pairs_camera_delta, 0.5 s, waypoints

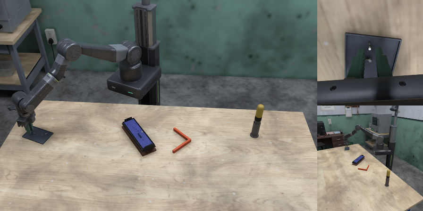R -734 141 1917, -3 76 64, 21 -62 75, 17. Base. Camera 1344, -2 -77 -64

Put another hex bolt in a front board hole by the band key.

position x=+1 y=+11 z=+10 rotation rx=-0.2 ry=+1.2 rz=+0.8 | base forward=+0 left=+0 turn_left=+0.0
